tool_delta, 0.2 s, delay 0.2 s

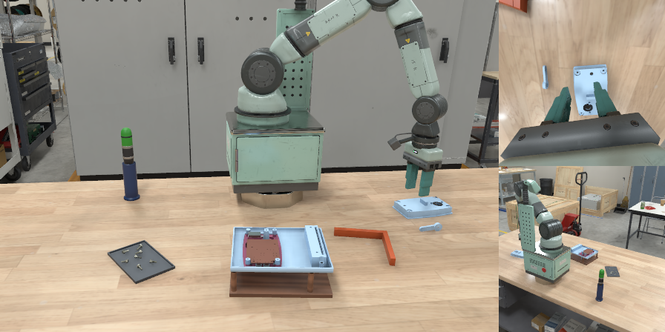R 467 489 1148, -1 100 0, -36 0 93, 44. Camera 573, 0 35 94, 100 -1 0

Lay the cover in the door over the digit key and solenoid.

R460514517500500513500
